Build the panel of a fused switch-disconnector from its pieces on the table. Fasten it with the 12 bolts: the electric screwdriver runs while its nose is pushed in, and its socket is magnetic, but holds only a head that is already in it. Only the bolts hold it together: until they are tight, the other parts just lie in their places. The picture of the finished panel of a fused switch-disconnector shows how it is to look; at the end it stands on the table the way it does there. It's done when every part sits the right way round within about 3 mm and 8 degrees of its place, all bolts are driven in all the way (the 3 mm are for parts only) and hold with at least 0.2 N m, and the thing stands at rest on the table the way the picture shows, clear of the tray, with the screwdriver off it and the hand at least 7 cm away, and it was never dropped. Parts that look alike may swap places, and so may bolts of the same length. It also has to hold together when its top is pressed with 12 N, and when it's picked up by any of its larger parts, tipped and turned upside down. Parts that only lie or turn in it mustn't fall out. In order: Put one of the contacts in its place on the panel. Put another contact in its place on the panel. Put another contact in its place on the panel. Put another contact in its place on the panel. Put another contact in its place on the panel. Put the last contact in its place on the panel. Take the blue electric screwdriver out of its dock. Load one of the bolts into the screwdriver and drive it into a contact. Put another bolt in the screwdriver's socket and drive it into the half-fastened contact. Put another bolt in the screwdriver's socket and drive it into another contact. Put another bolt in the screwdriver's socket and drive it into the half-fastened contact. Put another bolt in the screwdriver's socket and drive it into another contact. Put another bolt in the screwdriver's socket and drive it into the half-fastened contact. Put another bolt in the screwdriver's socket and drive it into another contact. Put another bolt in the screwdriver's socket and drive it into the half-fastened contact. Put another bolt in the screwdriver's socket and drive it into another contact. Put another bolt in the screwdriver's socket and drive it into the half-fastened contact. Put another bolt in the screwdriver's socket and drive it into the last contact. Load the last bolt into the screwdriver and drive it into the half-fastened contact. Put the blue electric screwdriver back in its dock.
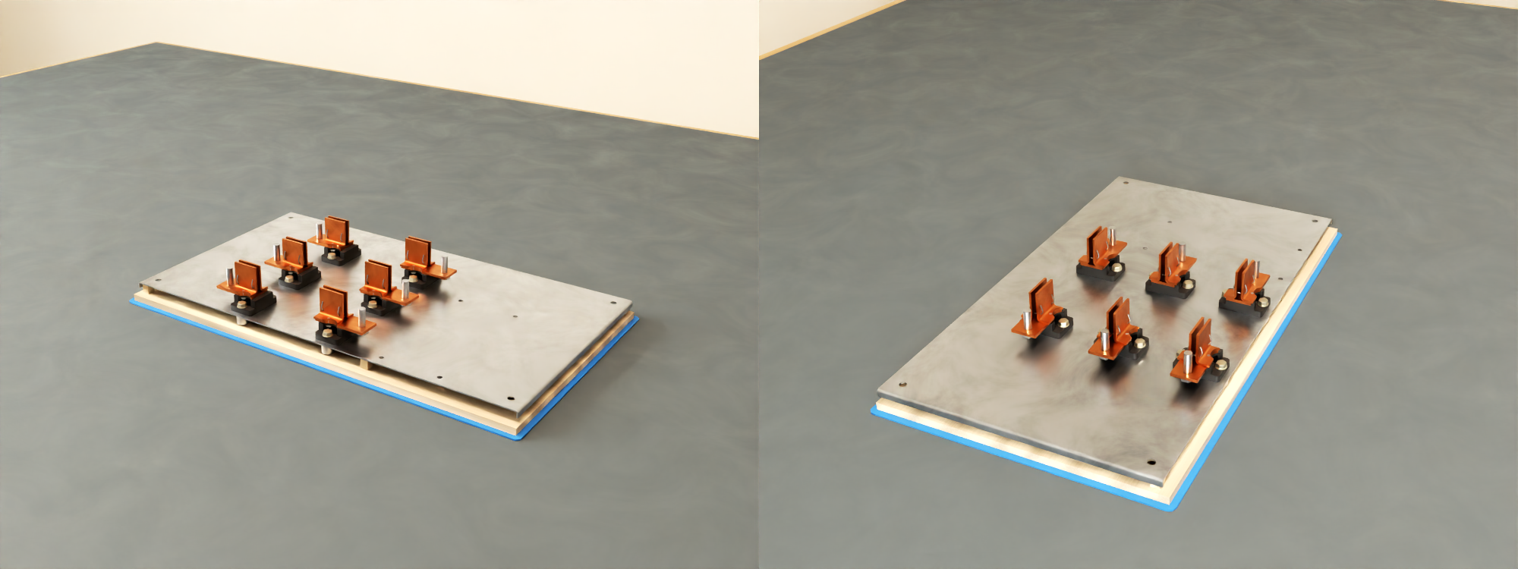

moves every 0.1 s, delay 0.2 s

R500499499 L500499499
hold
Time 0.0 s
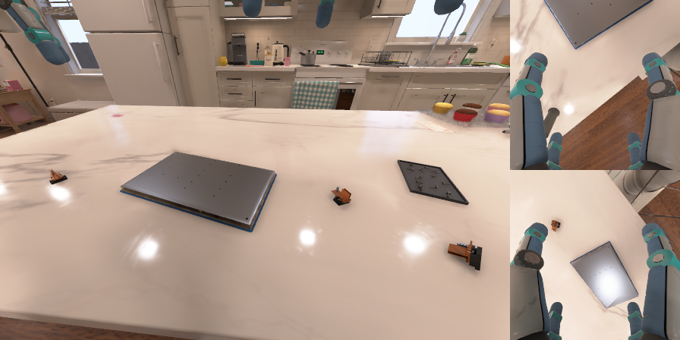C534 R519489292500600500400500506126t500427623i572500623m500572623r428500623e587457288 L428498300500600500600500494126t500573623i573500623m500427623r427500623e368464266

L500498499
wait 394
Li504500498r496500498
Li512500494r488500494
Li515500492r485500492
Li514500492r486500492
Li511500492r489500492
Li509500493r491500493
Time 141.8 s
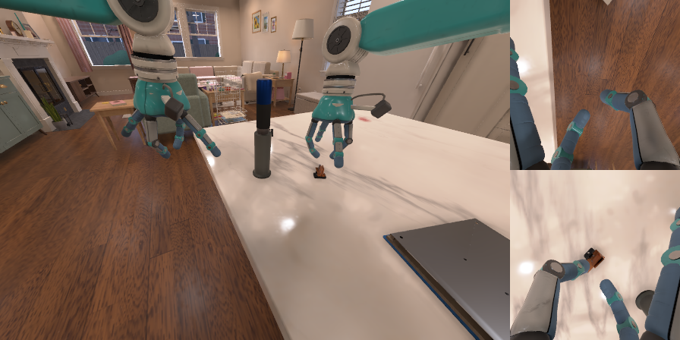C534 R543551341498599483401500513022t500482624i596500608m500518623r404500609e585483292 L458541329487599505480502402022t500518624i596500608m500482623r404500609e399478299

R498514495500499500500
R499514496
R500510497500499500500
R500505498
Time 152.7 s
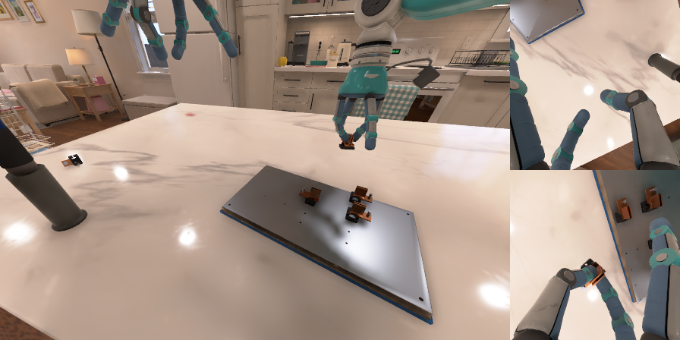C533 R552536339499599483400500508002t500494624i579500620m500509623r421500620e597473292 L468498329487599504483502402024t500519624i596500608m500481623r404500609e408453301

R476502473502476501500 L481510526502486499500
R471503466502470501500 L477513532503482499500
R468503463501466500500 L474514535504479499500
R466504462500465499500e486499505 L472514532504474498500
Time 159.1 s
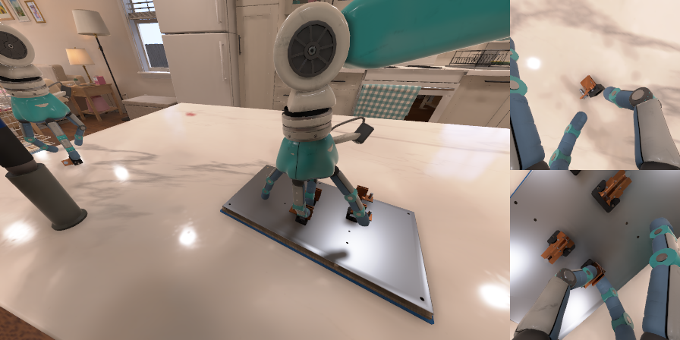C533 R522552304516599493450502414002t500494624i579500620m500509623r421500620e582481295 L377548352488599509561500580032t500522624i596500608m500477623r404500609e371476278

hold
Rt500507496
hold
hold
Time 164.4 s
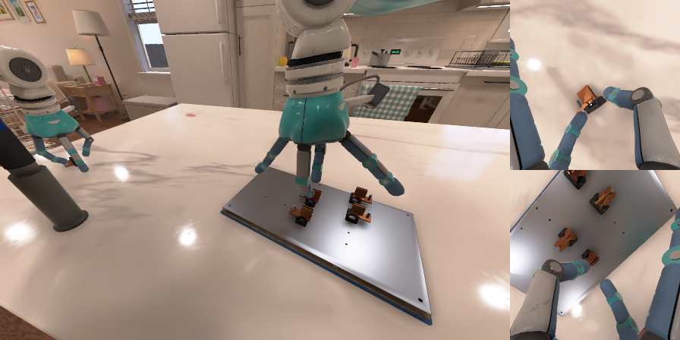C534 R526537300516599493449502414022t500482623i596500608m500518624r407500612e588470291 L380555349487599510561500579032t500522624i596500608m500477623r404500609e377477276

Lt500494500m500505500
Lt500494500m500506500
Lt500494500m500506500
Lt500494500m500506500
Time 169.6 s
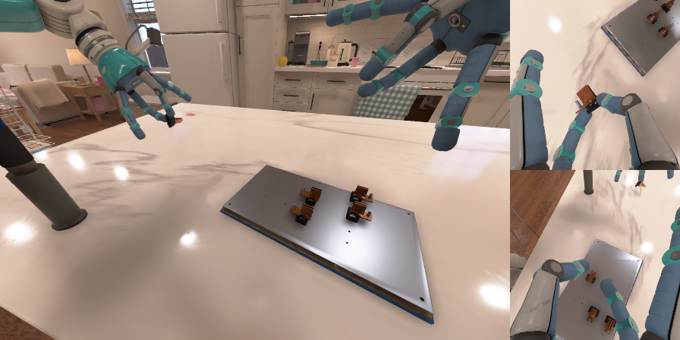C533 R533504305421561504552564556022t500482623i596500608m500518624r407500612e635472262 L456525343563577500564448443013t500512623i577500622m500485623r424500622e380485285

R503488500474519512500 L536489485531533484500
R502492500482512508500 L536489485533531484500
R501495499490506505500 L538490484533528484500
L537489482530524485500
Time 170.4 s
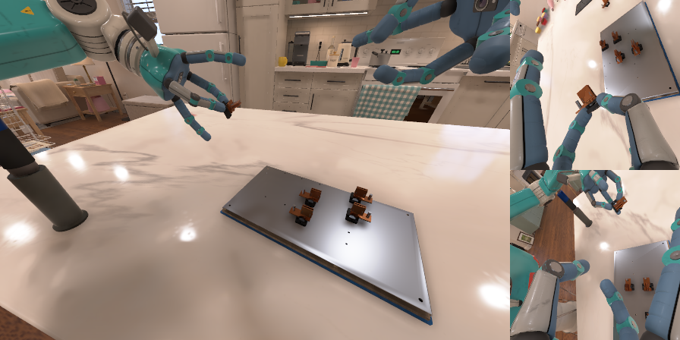C534 R538496301412548507548587507022t500482623i596500608m500518624r407500612e642470253 L492514325587549494486512402013t500512623i577500622m500485623r424500622e392501281

R487505500 L528488463
R480508501 L526489465
R476511501 L522490470
R476512501 L516493479
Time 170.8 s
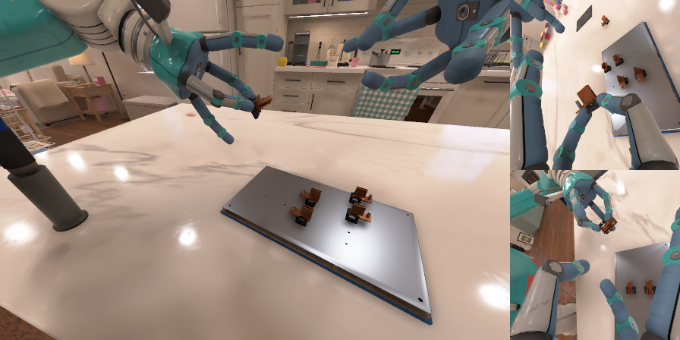C534 R531499302412548507548587507022t500482623i596500608m500518624r407500612e639471257 L506510308588548494485515402013t500512623i577500622m500485623r424500622e394501282

R480510500 L509494487
R486506500 L504497494
R492502500 L501498498
R496500499
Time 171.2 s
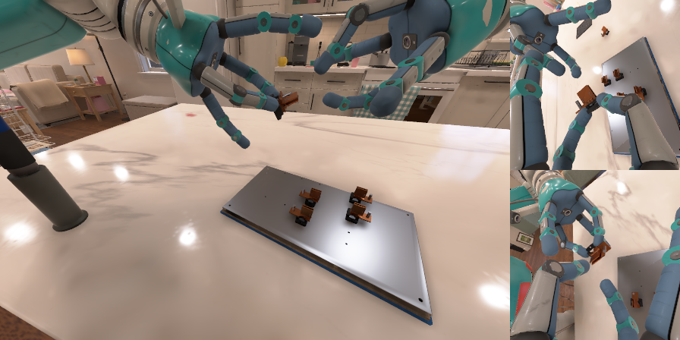C534 R524504302412548507548587507022t500482623i596500608m500518624r407500612e634473263 L509509304588548494485515402013t500512623i577500622m500485623r424500622e396500284

hold
hold
hold
hold
hold
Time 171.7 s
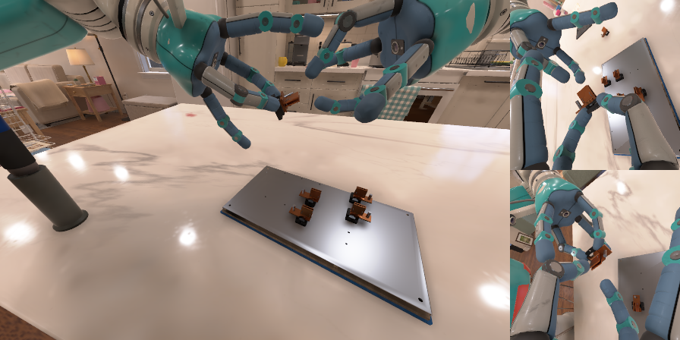C534 R523504302412548507548587507022t500482623i596500608m500518624r407500612e633473264 L509509304588548494485515402013t500512623i577500622m500485623r424500622e396501284

hold
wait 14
R498500500
R494503500
R490505501499500501500
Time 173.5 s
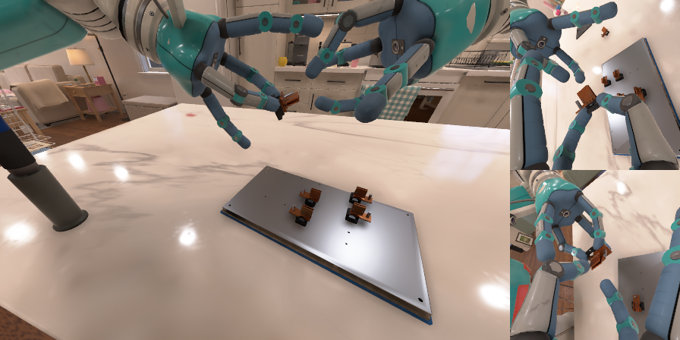C534 R523504302412548507548587507022t500482623i596500608m500518624r407500612e633474264 L509509304588548494485515402013t500512623i577500622m500485623r424500622e396501284

R487507501
R488506501499500501500
R492502500
R496500499
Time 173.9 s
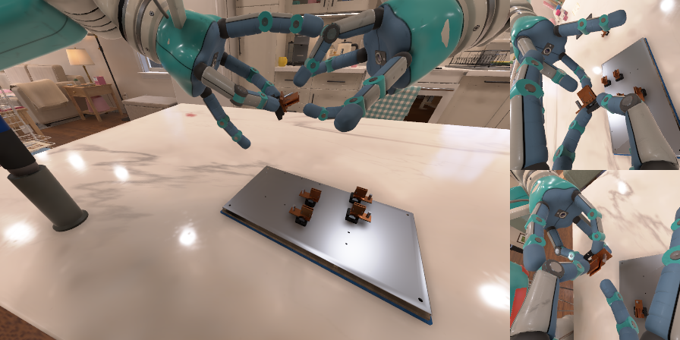C534 R519507303412547506547588506022t500482623i596500608m500518624r407500612e630476268 L509509304588548494485515402013t500512623i577500622m500485623r424500622e396501284

R498499499
R498499499
hold
hold
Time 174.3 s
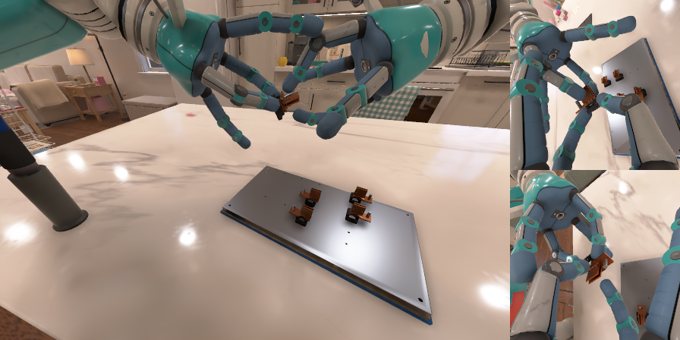C534 R517508303412546506547588506022t500482623i596500608m500518624r407500612e629476268 L509509304588548494485515402013t500512623i577500622m500485623r424500622e396501284

Rt500503500m500496500
Rt500505500m500494500
Rt500505500
Rt500505500m500494499
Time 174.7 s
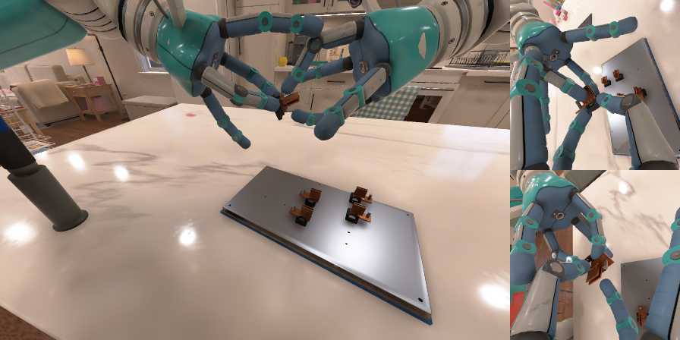C534 R517508303412546506547588506017t500485623i596500608m500515624r407500612e629476268 L509509304588548494485515402013t500512623i577500622m500485623r424500622e396501284

Rt500505500m500494499
Rt500505500m500494500
Rt500505500m500495500
Rt500500499m500495500
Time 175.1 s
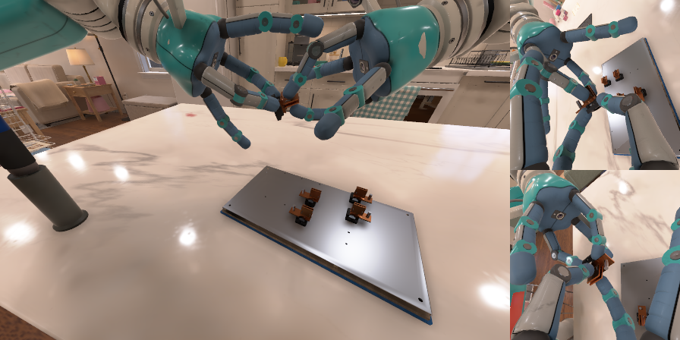C534 R517508303412546506547588506004t500491624i596500608m500509624r407500612e629476268 L509509304588548494485515402013t500512623i577500622m500485623r424500622e396501284

Rt500504498i499500501m500495497r497500497
Rt500507496i495500504m500491494r499500500
Rr502500502
Rt500508496i495500504m500491495r503500503
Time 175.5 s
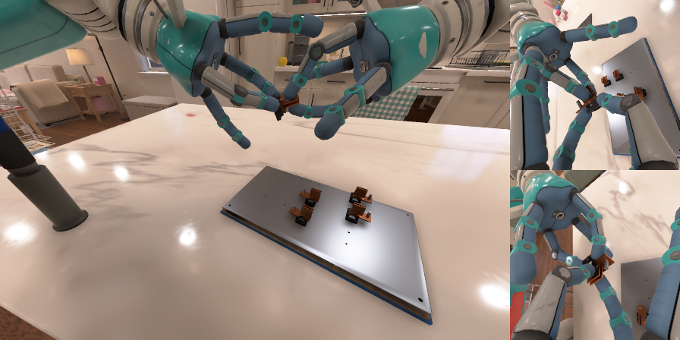C534 R517508303412546506547588506003t500491623i595500609m500507623r408500612e629476268 L509509304588548494485515402013t500512623i577500622m500485623r424500622e396501284

Ri495500504r504500503
Rt500507497i495500504r504500503
Ri494500504
Ri494500504
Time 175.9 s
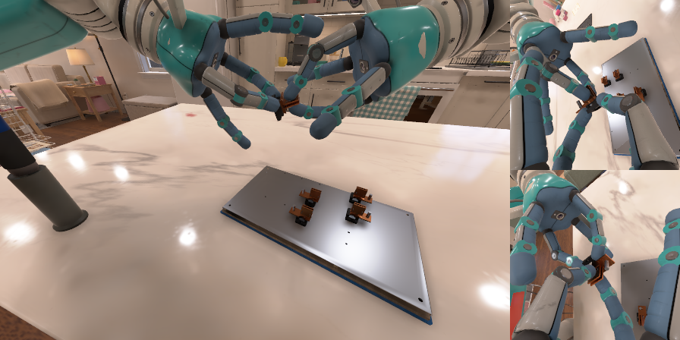C534 R517508303412546506547588506002t500492623i589500614m500508623r413500616e629476268 L509509304588548494485515402013t500512623i577500622m500485623r424500622e396501284

Ri494500504
Ri495500503r499500500
hold
hold
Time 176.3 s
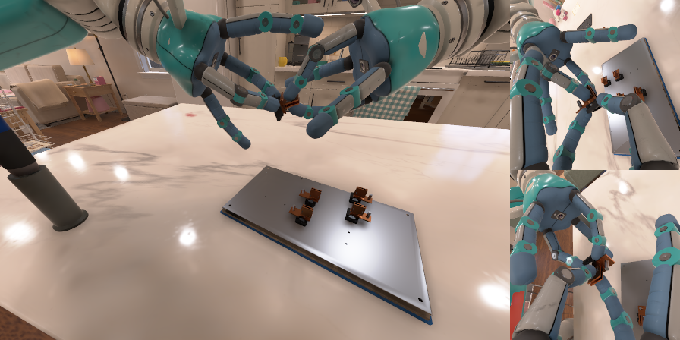C534 R517508303412546506547588506002t500492624i582500619m500508623r414500617e629476268 L509509304588548493485515402013t500512623i577500622m500485623r424500622e396501284

Ri498500501r501500500
Rr502500501
Rr503500502
Rr504500502
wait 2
Rr502500501 Lt500487493m500519489
Rr502500501 Lt500495498m500508497
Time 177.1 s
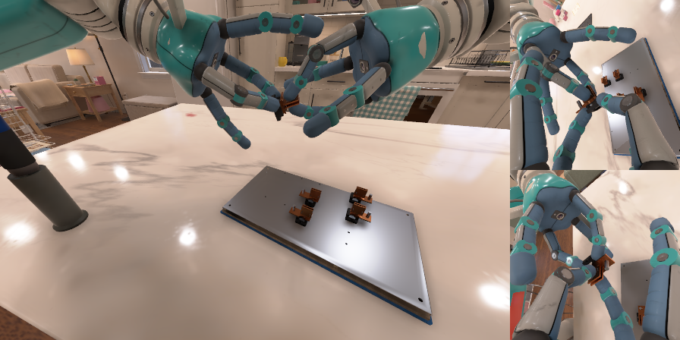C534 R517508303412546506547588506002t500492624i580500620m500508623r420500620e629476268 L509509304588548494485515402014t500513624i577500622m500485624r424500622e396501284

Lt500501500m500499500
Lt500502500m500498500
Lt500503499m500497499
Lt500504499m500496499
Lt500508500i509500495m500492500r491500495
Lt500507500i514500492m500494500r487500493
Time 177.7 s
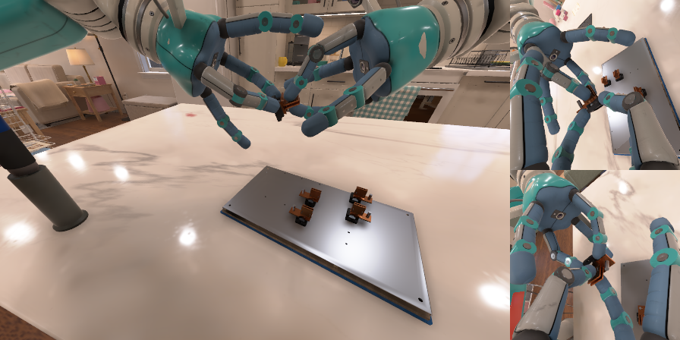C534 R517508303412546506547588506002t500492624i580500620m500508623r421500620e629476268 L509509304588547494485515402020t500516623i577500622m500482623r424500622e396501284

Li514500491m500497500r484500490
Li511500492
Li507500494r492500494
L499498499i506500495r495500496
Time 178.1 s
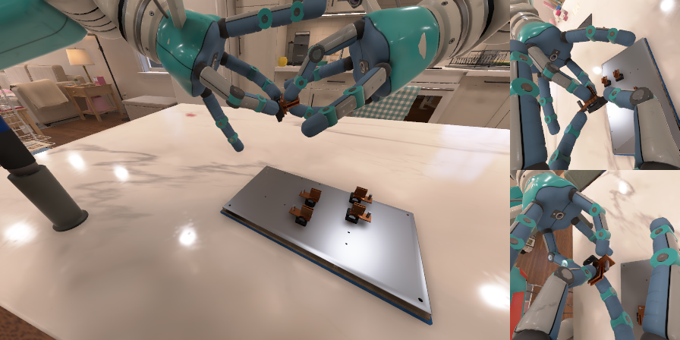C534 R517508303412546506547588506002t500492624i580500620m500508623r421500620e629476268 L509509304588548494485515402032t500523623i591500613m500477623r409500613e396501284

L498497499i503500497
L493495500i503500497
L487492501r499500499
R500498499502499499500 L481488501501500501500i501500499
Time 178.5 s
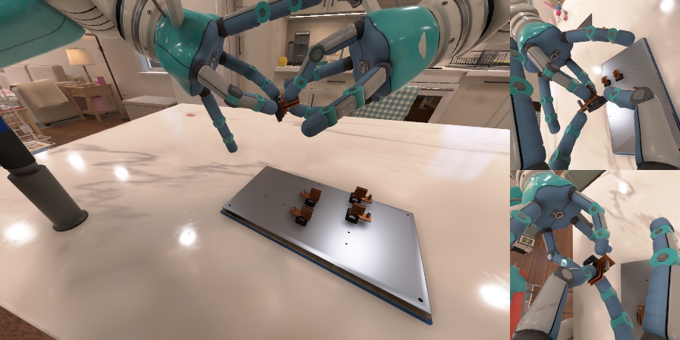C534 R517508303412546506547588506002t500492624i580500620m500508623r421500620e629476268 L508508304588547493485514402032t500523623i595500610m500477623r404500609e395500283

R501499499505497498500 L476485501501500502500
R503502498513492496500 L469486504500500505500
R505505496521487493500e501497500 L463488508500500510500
R506507495529482491500 L459491511501501515500
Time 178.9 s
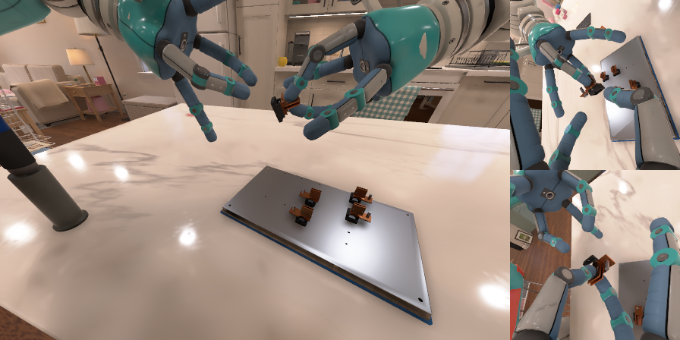C534 R518509303413549506549586517002t500492624i580500620m500508623r421500620e629477268 L497503305586551494485515402032t500523623i596500608m500477623r405500610e388495280

R508508494534479489500 L456493513502501519500
R509508494536475488500 L456494513502500521500
R509508494537472487500 L457495512502500521500
R509510493537470487500 L456496514502500521500
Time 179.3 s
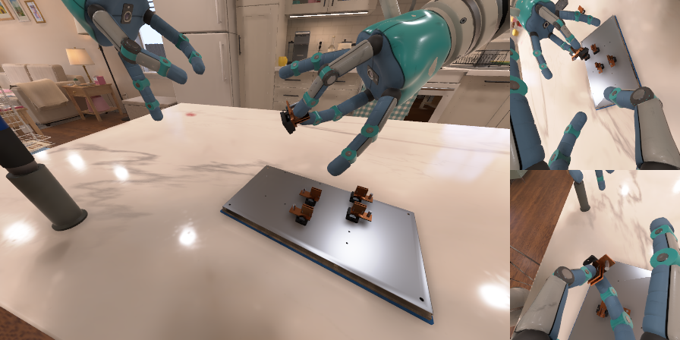C533 R517516305419559505546558567002t500492624i580500620m500508623r421500620e626478273 L475503315570571495481512403032t500523623i596500608m500477623r405500610e377485282

R509510493535469487500e500494501 L455496515502500522500
R509510494534467487500 L455495514502500522500
R509509494533466487500 L457494513501500521500
R509509493531466488500 L456495513501500521500
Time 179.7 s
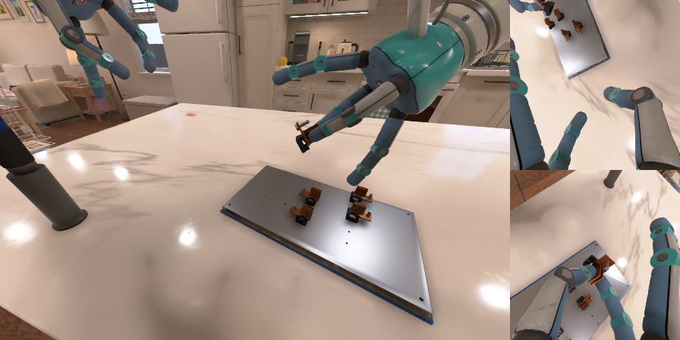C533 R522522303431572505505499600002t500492624i580500620m500508623r421500620e626476273 L452503322541591497478507403032t500523623i596500608m500477623r405500610e374474281

R509509494528466488500 L455496513502500522500
R508509494527464488500e497493504 L457496512502500521500
R508509493527462488500 L463496511502500518500
R509509493527460488500 L473497509501500513500
